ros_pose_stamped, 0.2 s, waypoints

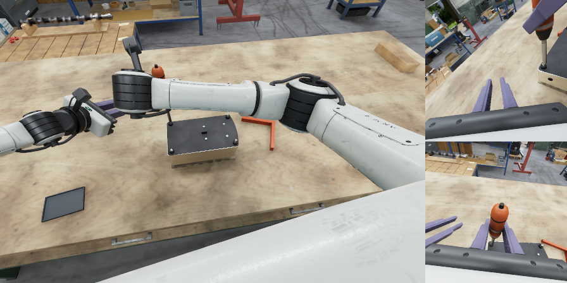R 611 -5 984, 76 -16 -63, -20 -98 0, 32. L 670 127 905, 70 -50 -51, -70 -64 -32, 22. Base. Head -16 55. Camera 140 -20 1355, 56 -16 -82, -28 -96 0
right_pose: {position: {x: 0.6106, y: -0.0050, z: 0.9835}, orientation: {x: 0.897, y: -0.094, z: 0.429, w: 0.042}}
right_gripper: {position: 0.0316}
left_pose: {position: {x: 0.6698, y: 0.1268, z: 0.9050}, orientation: {x: 0.762, y: -0.420, z: 0.490, w: 0.060}}
left_gripper: {position: 0.0221}
base: {forward: 0.0000, left: 0.0000, turn_left: 0.000}
head: {pan: -0.280, tilt: 0.953}

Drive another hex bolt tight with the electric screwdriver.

right_gripper: {position: 0.0000}
left_pose: {position: {x: 0.6700, y: 0.1268, z: 0.9053}, orientation: {x: 0.762, y: -0.420, z: 0.490, w: 0.060}}
head: {pan: -0.279, tilt: 0.953}
